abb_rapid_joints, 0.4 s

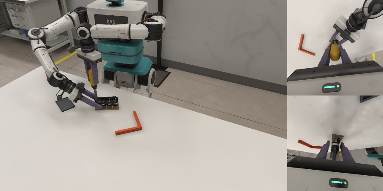R joints 82 28 -112 80 -34 48 88, 432 21 33, -27 72 -64, -94 -35 0, 46. L joints 102 14 -93 91 -79 90 54, 437 9 187, 0 0 -100, -39 -92 0, 36. Torso joints 315. Base. Camera 1291 561 799, -77 -25 -59, -30 95 -2
T_ROB_R: MoveAbsJ [81.9,28.1,-111.8,80.2,-34.2,47.8,88.5], vmax, fine, tool0;
T_ROB_R: g_MoveTo 46.1;
T_ROB_L: MoveAbsJ [101.8,14.2,-92.6,91.1,-78.6,90.0,53.5], vmax, fine, tool0;
T_ROB_L: g_MoveTo 35.6;
Set_torso [315.0];
Set_base [0.0,0.0,0.0];

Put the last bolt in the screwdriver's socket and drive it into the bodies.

T_ROB_R: MoveAbsJ [82.0,28.0,-111.7,80.0,-34.1,47.9,88.5], vmax, fine, tool0;
T_ROB_R: g_MoveTo 20.2;
T_ROB_L: MoveAbsJ [101.1,14.2,-93.1,91.0,-79.1,89.4,53.3], vmax, fine, tool0;
T_ROB_L: g_MoveTo 0.0;
